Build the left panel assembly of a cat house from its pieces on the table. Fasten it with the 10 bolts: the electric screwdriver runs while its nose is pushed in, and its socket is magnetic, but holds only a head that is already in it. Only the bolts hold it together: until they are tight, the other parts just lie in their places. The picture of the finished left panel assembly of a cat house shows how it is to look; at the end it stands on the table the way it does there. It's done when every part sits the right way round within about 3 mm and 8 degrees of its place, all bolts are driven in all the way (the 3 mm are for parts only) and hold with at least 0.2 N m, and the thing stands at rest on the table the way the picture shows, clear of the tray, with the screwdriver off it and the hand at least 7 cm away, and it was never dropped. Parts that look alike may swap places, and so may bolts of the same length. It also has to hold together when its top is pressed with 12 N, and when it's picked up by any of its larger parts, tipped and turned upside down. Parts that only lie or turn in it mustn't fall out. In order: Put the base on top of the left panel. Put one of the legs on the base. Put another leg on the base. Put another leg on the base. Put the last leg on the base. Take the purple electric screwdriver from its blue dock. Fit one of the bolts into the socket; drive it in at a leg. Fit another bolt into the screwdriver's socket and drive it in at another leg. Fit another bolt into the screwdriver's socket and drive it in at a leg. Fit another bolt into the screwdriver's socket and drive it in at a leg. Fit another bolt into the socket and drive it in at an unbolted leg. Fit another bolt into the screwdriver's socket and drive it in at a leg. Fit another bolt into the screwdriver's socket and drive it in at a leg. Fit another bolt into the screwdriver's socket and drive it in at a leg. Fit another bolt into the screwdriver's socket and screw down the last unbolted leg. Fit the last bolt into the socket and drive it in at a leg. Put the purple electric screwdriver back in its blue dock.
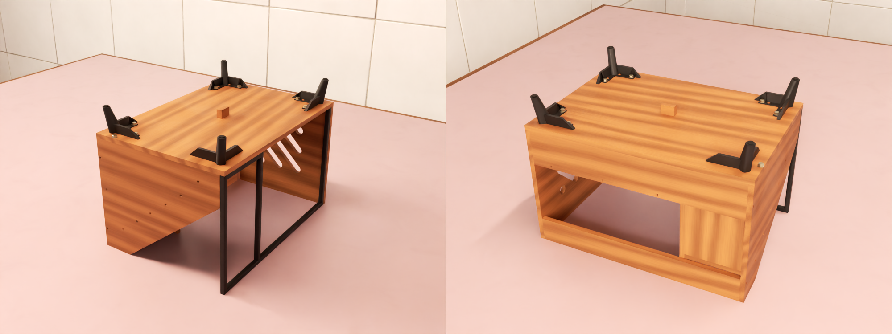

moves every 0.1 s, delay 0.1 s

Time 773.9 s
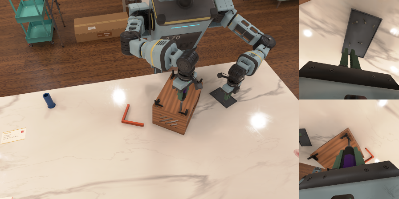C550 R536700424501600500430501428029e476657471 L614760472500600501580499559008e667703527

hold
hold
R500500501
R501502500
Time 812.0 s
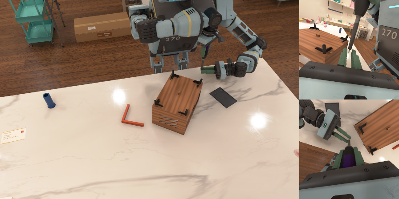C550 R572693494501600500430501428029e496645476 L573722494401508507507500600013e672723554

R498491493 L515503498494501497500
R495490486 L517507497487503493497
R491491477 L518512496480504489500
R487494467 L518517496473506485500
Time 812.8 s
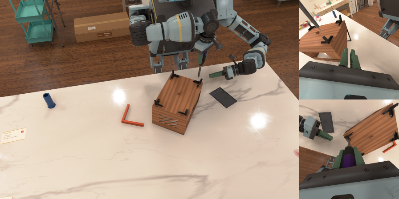C550 R563688472501600500430501428029e488647474 L587733491411545508532551580008e675717553

R481502454 L519521492469520480500e501490489
R483502453 L520521492471523480500
R484502453 L520521493473525480500
R483503454 L520521494476527480500
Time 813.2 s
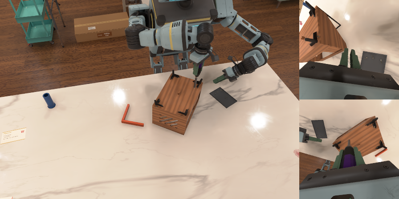C550 R554689449501600501430501428029e482651472 L596743487434575506573562530008e676713548

R482504456 L519520494478528480500
R484506460 L520519493480530480500
R487508465 L520519493482532479500
R490509474 L521518493485533479500
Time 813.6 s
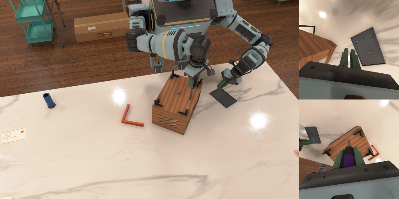C550 R547692432501600500430501428029e483654471 L605752485462592504589538476008e674711542

R493510483 L521517493488534479500
R496509491 L520515494491531481500e496493486
R498507497 L518513494494527483500
R499504500 L514510495496521486500
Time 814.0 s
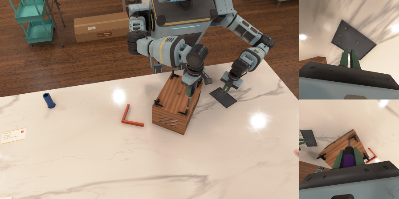C550 R545697427501600500430501428029e483657471 L614758482491600501574508433008e672709537

L509506497498515491500
L505503499499508495500
hold
hold
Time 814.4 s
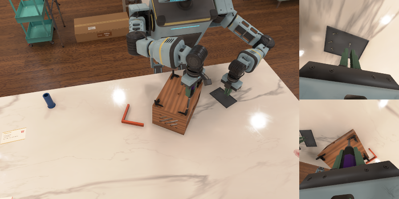C550 R545697427501600500430501428029e483657471 L616760481500600500564500424008e671708535

hold
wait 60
R498500501
R497501502
R497503502
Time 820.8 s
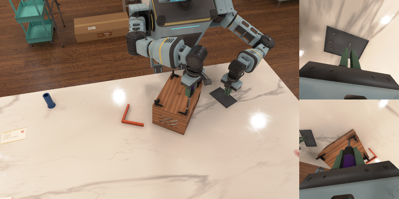C550 R544697427501600500430501428029e482657471 L616760481500600500565500424008e671708535

R498505501e497499500
R499505500
R499504500 L500500500
R499502500
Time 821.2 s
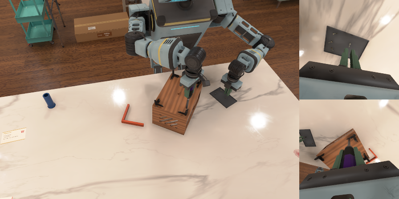C550 R544699427501600500430501428029e481657471 L616760481500600500565500424008e671709535

R499501500
R500501500
hold
hold
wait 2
